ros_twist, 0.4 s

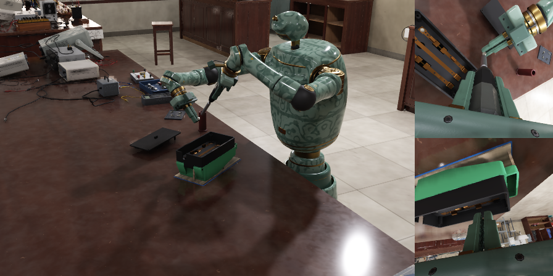R 598 -15 179, -29 63 -72, -91 -42 0, 4. L 551 83 314, 24 -52 -82, -44 -81 38, 29. Base. Camera 1333 1692 843, -39 -84 -37, -91 42 -1

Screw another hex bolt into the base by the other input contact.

right_twist: {linear: {x: 0.000, y: 0.000, z: 0.000}, angular: {x: 0.00, y: 0.00, z: 0.00}}
right_gripper: {position: 0.000}
left_twist: {linear: {x: 0.005, y: -0.012, z: -0.016}, angular: {x: -0.06, y: 0.10, z: 0.19}}
left_gripper: {position: 0.019}
cmd_vel: {linear: {x: 0.000, y: 0.000}, angular: {z: 0.000}}
